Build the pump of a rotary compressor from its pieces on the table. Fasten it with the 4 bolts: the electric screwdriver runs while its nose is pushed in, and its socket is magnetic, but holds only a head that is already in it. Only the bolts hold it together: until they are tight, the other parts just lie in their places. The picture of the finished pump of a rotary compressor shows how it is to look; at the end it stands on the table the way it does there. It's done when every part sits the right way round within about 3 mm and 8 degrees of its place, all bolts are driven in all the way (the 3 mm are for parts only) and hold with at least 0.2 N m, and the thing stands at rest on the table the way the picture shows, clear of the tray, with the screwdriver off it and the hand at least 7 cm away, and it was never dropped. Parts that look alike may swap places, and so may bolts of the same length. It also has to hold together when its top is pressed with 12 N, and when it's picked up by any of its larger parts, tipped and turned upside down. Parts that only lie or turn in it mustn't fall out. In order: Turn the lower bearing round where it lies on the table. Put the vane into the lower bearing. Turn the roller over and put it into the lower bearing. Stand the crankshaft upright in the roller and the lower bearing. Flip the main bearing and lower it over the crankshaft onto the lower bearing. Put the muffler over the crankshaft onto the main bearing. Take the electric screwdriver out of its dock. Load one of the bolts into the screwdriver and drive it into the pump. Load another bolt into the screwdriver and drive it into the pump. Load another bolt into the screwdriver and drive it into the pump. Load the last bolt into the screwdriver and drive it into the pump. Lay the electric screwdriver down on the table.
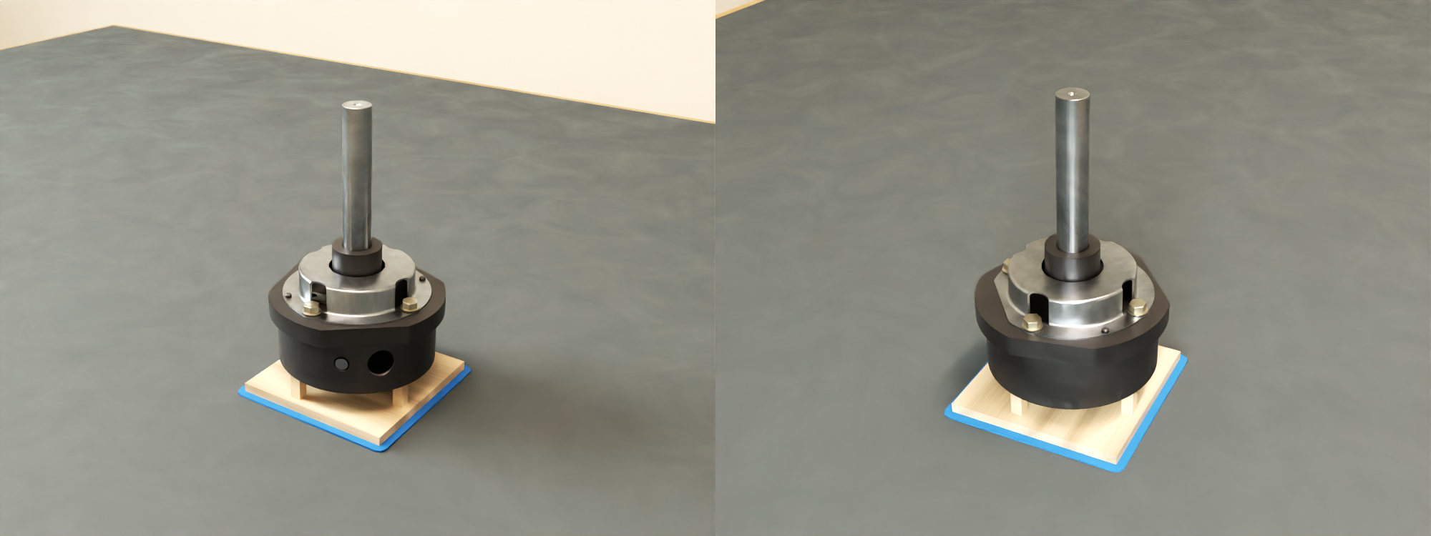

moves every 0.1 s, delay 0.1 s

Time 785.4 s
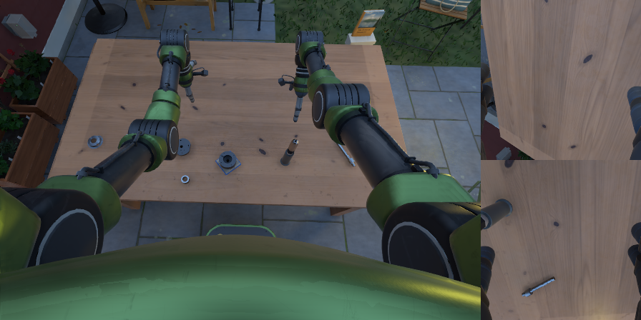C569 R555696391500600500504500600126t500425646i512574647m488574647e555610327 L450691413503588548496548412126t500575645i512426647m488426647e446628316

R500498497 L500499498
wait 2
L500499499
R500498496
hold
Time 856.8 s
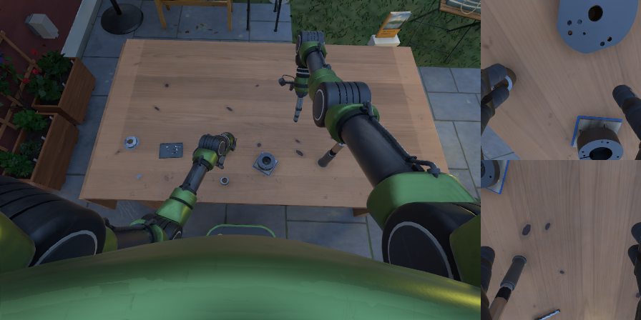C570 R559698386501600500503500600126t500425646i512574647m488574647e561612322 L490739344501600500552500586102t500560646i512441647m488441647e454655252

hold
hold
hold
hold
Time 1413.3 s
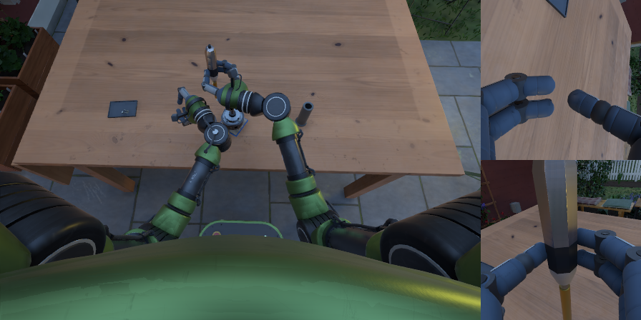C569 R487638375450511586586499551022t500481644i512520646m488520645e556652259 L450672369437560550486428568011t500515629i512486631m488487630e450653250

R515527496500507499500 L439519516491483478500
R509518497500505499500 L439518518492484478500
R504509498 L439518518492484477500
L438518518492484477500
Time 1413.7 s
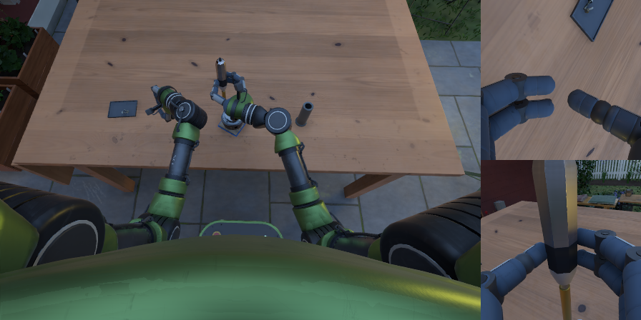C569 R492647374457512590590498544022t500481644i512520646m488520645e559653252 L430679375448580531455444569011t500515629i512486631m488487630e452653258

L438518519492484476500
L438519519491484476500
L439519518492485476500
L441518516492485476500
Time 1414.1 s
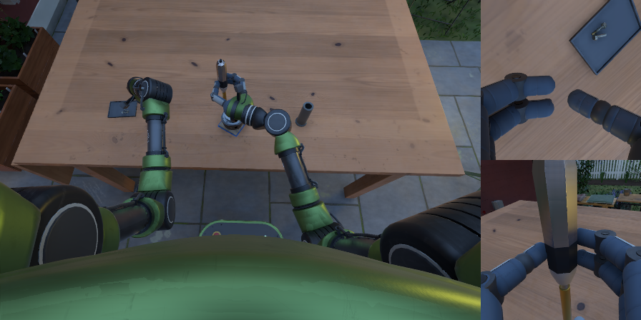C569 R492648374458512590590498543022t500481644i512520646m488520645e559653251 L407688382472595512428470562011t500515629i512486631m488487630e447649278

L448515512493487477500
L457511509494488480500
L469508505495491484500
L479504503497494489500
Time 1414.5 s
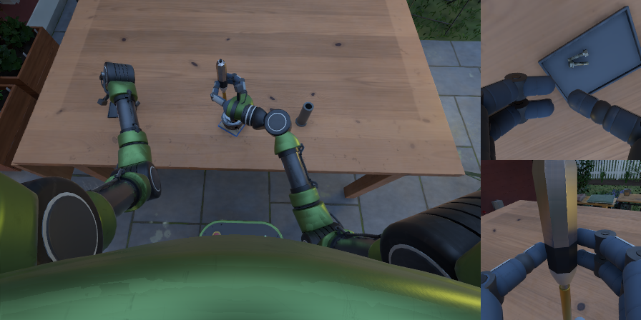C569 R492648374457512590590498543022t500481644i512520646m488520645e559653251 L392693385495600502415495552011t500515629i512486631m488487630e437642292

L488501501498496494500
hold
hold
hold
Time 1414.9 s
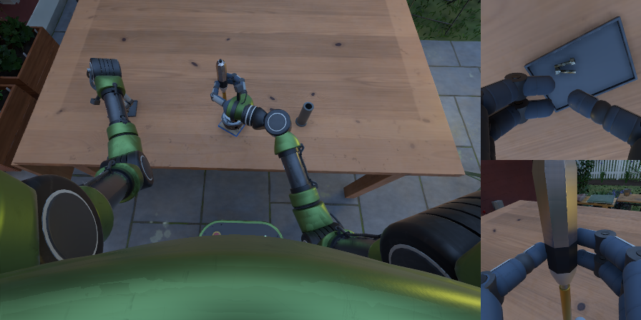C569 R492648374457512590590498543022t500481644i512520646m488520645e559653251 L389693386500600500413500549011t500515629i512486631m488487630e434640295

R501499499
L501499499
hold
hold
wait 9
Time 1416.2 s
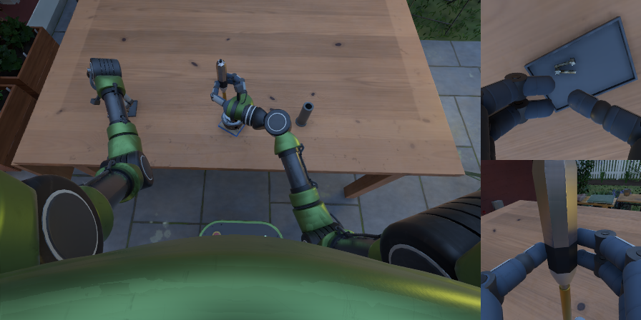C569 R492648374458512590590498543022t500481644i512520646m488520645e559653251 L389694386500600500413500549011t500515629i512486631m488487630e434640295

hold
hold
hold
hold
Ri500479492
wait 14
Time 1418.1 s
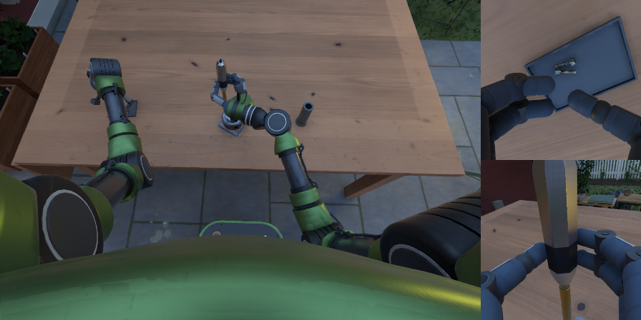C569 R492648374458512590590498543022t500481644i512520646m488520645e559653251 L389694386500600500413500549011t500515629i512486631m488487630e434640295

hold
hold
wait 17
R501500499
R501502499499500501500
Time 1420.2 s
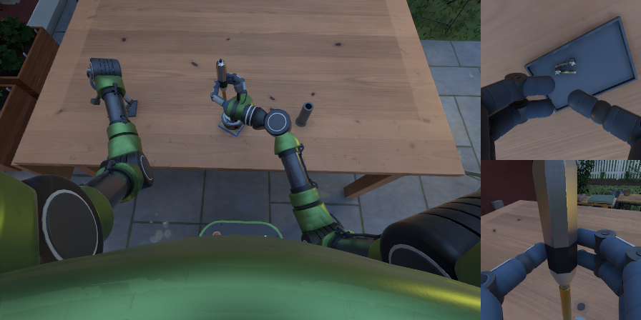C569 R492648374457512590590498543022t500481644i512520646m488520645e559653251 L389694386500600500413500549011t500515629i512486631m488487630e434640295

R501504499
R501505498
R501506498
R501506498
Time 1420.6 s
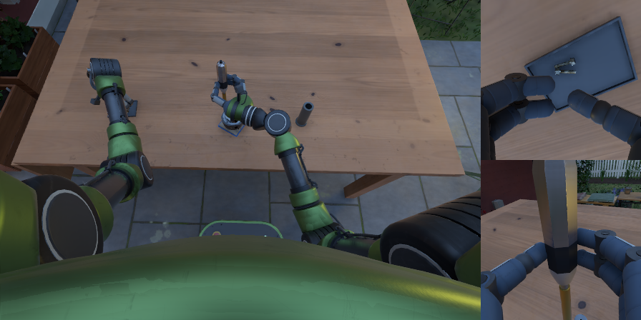C569 R492650374457513590590499543022t500481644i512520646m488520645e559653250 L389694386500600500413500549011t500515629i512486631m488487630e434640295

R501505499
R501505499
R501504499
R501504499
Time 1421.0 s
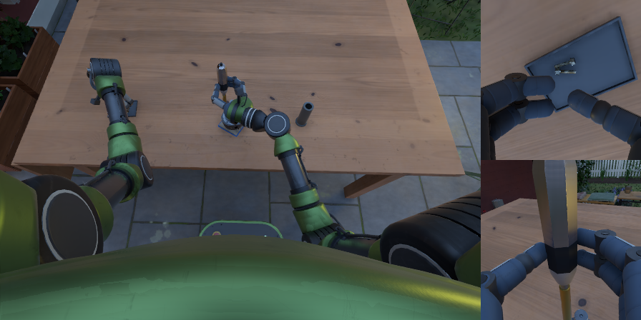C569 R492652374457512590590499543022t500481644i512520646m488520645e559653250 L389694386500600500413500549011t500515629i512486631m488487630e434640295

R501505499
R501499499
hold
hold
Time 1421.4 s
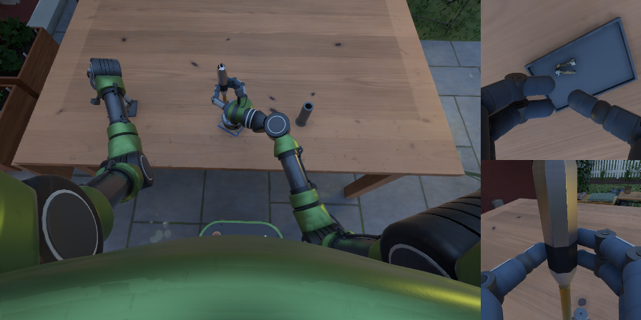C569 R492652374457512590590499543022t500481644i512520646m488520645e559653251 L389694386500600500413500549011t500515629i512486631m488487630e434640296

hold
hold
hold
hold
R500497499
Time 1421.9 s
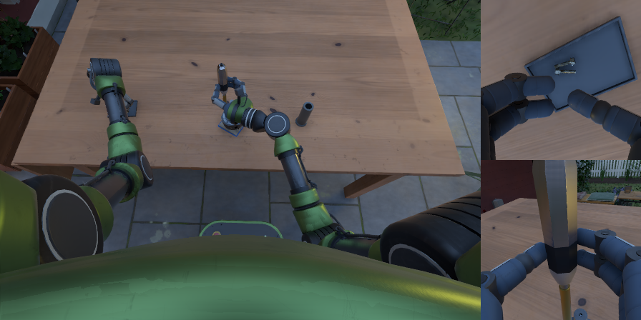C569 R492652374457512590590499543022t500481644i512520646m488520645e559653250 L389693386500600500413500549011t500515629i512486631m488487630e434640295

R500496499
R500495499501500500500
hold
hold
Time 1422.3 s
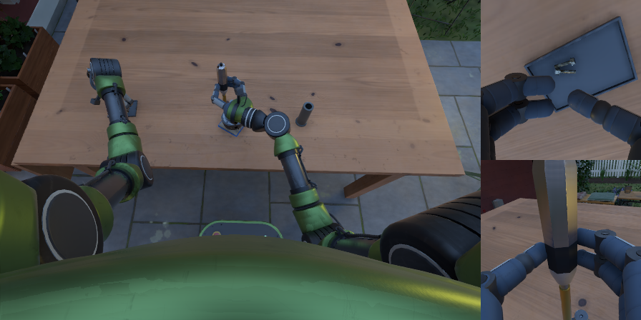C569 R484651373457512590590498543022t500481644i512520646m488520645e551653250 L380693385500600500413500549011t500515629i512486631m488487630e426640294

hold
hold
R501498499
hold
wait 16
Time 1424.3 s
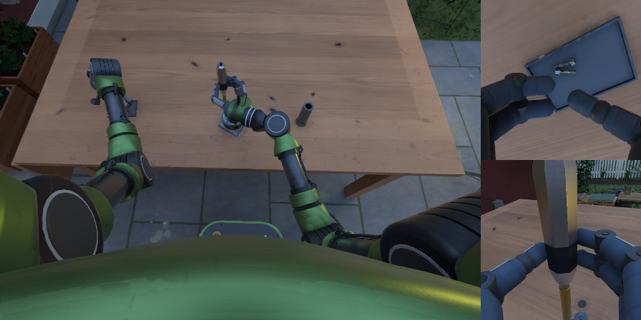C569 R492651374457512590590498543022t500481644i512520646m488520645e559653250 L389694386500600500413500549011t500515629i512486631m488487630e434640295

hold
hold
hold
hold
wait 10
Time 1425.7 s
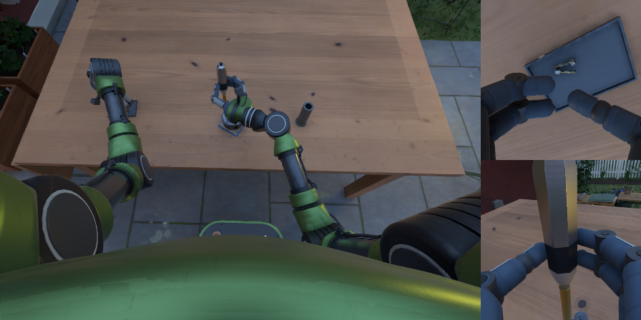C569 R492651374457512590590498543022t500481644i512520646m488520645e559653250 L389694386500600500413500549011t500515629i512486631m488487630e434640295

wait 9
R501499498
R501501498
R501502498
R501503499
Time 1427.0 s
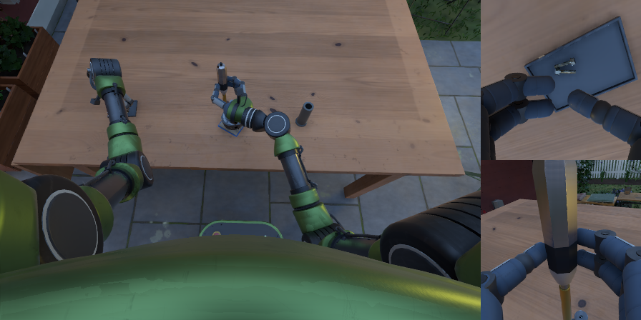C569 R492651374457512590590498543022t500481644i512520646m488520645e559653250 L389694386500600500413500549011t500515629i512486631m488487630e434640295

R501503499m500479491
R501504499
R501504499
R501505499
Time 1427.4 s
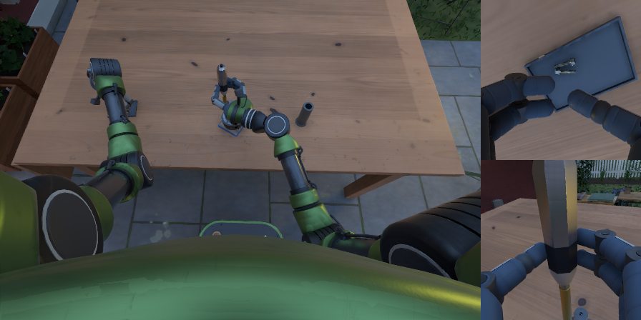C569 R492653374457512590590498543022t500481644i512520646m488520645e559653250 L389694386500600500413500549011t500515629i512486631m488487630e434640295

R501504499
R501504499
R501504499
R501504498
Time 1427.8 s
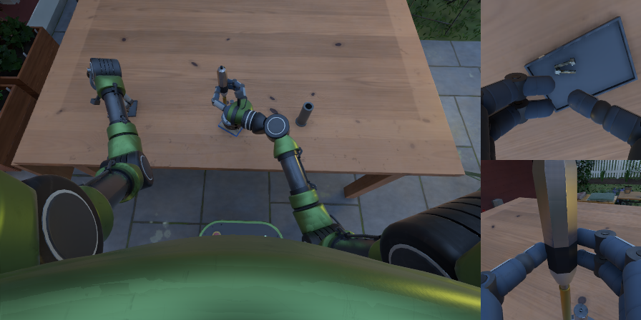C569 R492655374457512590590498543022t500481644i512520646m488520645e559653250 L389694386500600500413500549011t500515629i512486631m488487630e434640295

hold
hold
R501499499
hold
hold
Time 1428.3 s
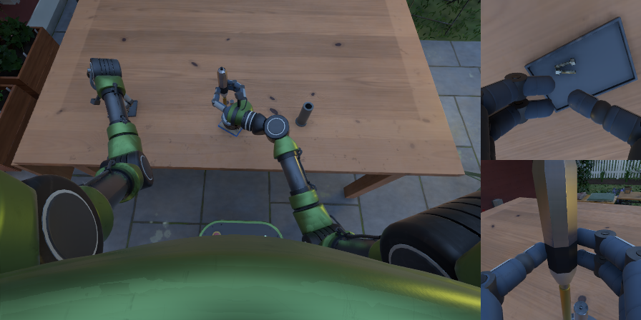C569 R492655374457512590590498543022t500481644i512520646m488520645e559653250 L389694386500600500413500549011t500515629i512486631m488487630e434640295

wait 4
R500501499
R500502499
R501503499
R501503499
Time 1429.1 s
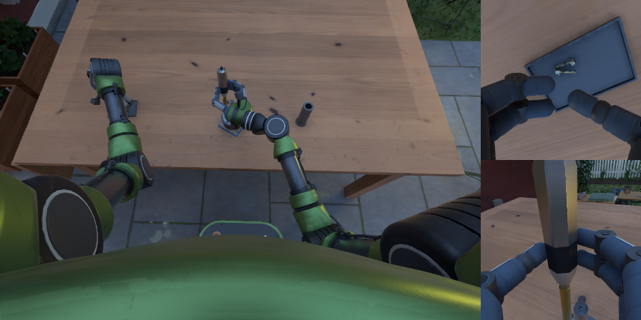C569 R492655374457512590590498543022t500481644i512520646m488520645e559653250 L389693386500600500413500549011t500515629i512486631m488487630e434640295

R501503500
R500503500
R501504499
Rm500480492
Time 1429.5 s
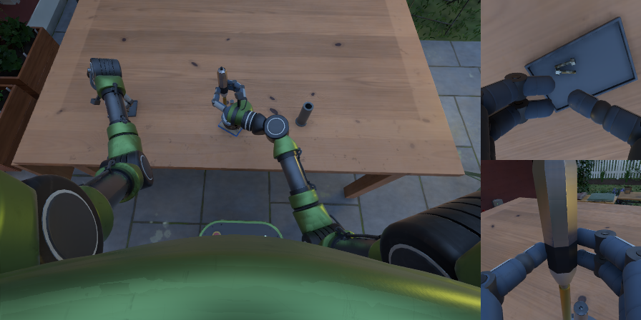C569 R492656374457511590590498543022t500481644i512520646m488520645e559653250 L389694386500600500413500549011t500515629i512486631m488487630e434640296

R501503498500500499500
R501503499
R501504499
hold
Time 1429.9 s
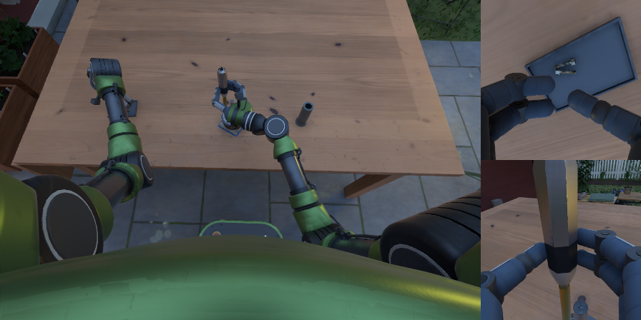C569 R492656374457511590590498543022t500481644i512520646m488520645e559653250 L389694386500600500413500549011t500515629i512486631m488487630e434640296

hold
hold
R501504499
hold
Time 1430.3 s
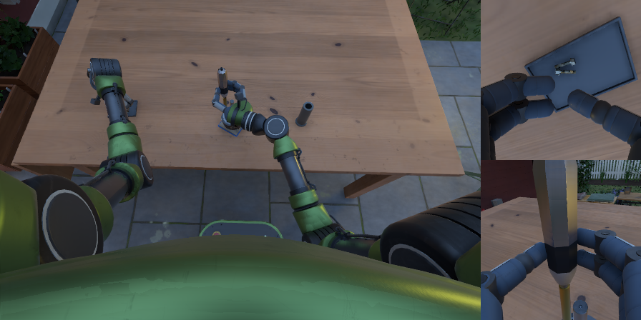C569 R492656374457511590590498543022t500481644i512520646m488520645e559653250 L389694386500600500413500549011t500515629i512486631m488487630e434640296

hold
hold
hold
R501504499
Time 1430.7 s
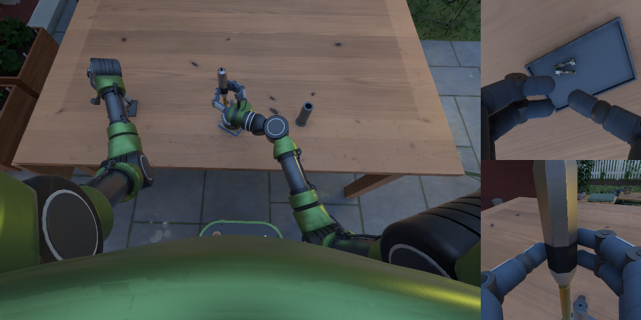C569 R492656374457511590590498543022t500481644i512520646m488520645e559653250 L389693386500600500413500549011t500515629i512486631m488487630e434640296

hold
hold
R501504499
hold
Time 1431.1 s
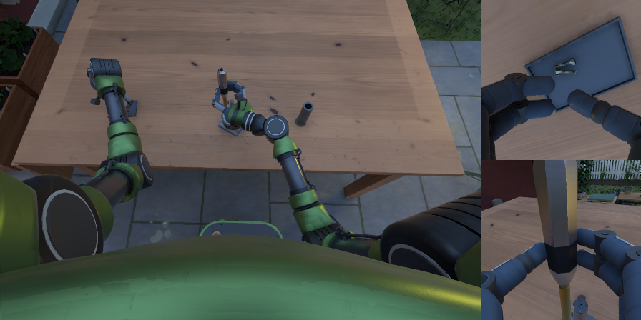C569 R492657374457511590590498543022t500481644i512520646m488520645e559653250 L389693386500600500413500549011t500515629i512486631m488487630e434640296

hold
R501504499
hold
hold
